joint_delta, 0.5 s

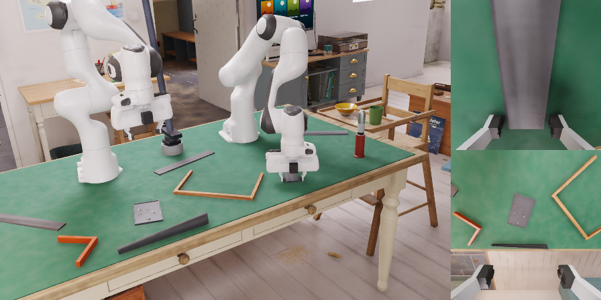R joints -2 -19 11 144 5 55 6, 480 -288 301, 0 0 -100, 0 100 0, 80. L joints -20 37 27 126 -41 25 -172, 577 254 12, 0 0 -100, 53 85 0, 56. Camera 1823 -744 797, -81 45 -38, 51 86 -5

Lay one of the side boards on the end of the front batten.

L502498499501499501502498
